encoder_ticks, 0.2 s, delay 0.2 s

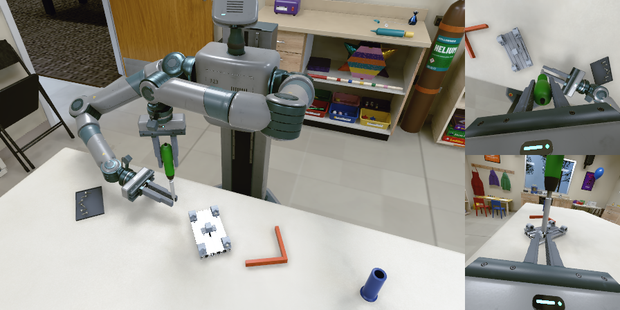R joints 48 59 -78 115 -26 27 -99, 486 -80 68, 9 98 -16, 100 -9 0, 16. L joints 107 8 -87 103 -72 91 -60, 485 -71 243, 0 0 -100, 43 -90 0, 36. Torso joints 602. Base. Camera 1135 379 889, -73 -27 -63, -35 94 1
2599,2721,1165,3361,1756,2360,921,16,3270,2143,1054,3217,1225,3082,1369,36,602,0,0,2048

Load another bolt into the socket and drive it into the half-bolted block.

2633,2710,1137,3361,1730,2353,949,10,3288,2182,1076,3220,1249,3111,1342,26,602,0,0,2048
